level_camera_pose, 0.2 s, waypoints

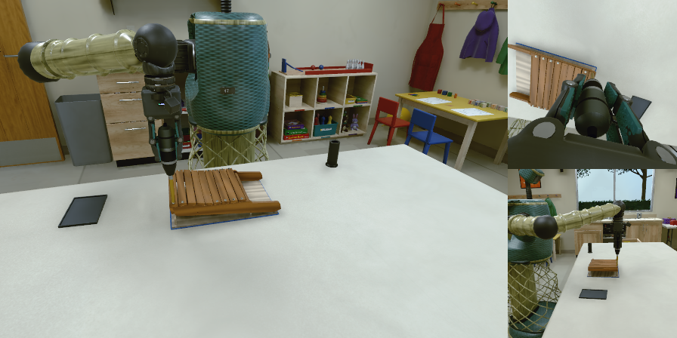R -201 291 679, 0 100 0, -97 0 -26, 35. Base. Camera 517, 1 45 89, 100 -2 0
R450573420500600500403500474035 B500500500

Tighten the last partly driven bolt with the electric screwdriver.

R450573420500600500403500474025
